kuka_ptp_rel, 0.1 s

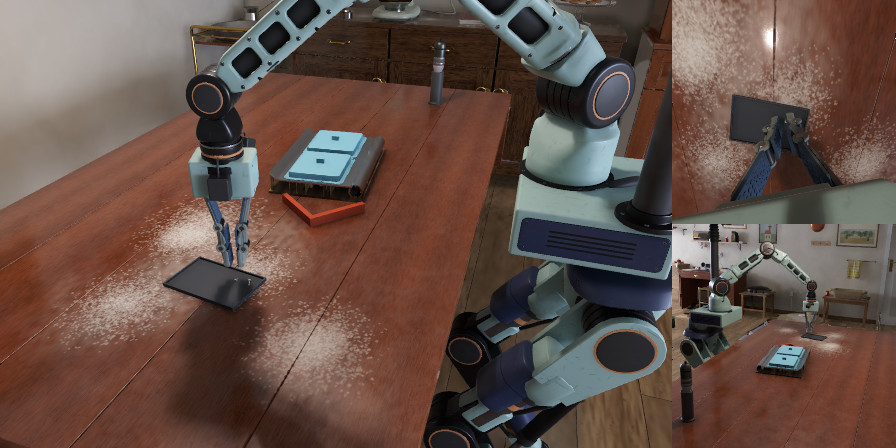R joints -44 49 -26 87 23 50 83, 535 245 55, 1 -3 -100, -95 -31 0, 10. Torso joints 305. Base. Camera 111 928 554, 29 -82 -49, -94 -33 0

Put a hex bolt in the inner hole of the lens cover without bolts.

PTP_REL {A1 -0.09, A2 0.32, A3 0.09, A4 -0.21, A5 0.07, A6 -0.10, A7 0.18}
